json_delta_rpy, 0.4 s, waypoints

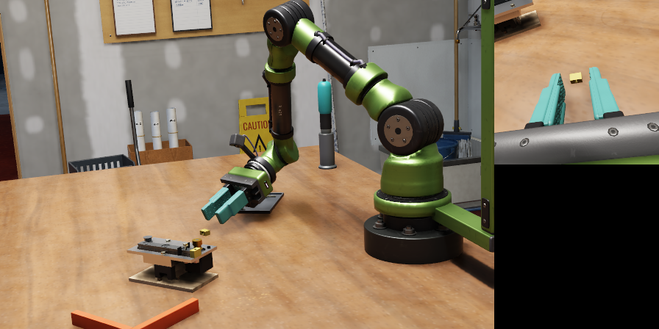R 300 -259 35, 80 45 -41, 49 -87 0, 32. Camera 561 1185 455, -22 -95 -22, -97 24 -7

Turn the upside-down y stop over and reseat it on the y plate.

{"arm": {"position": {"x": 19.3, "y": 14.6, "z": -7.4}}}
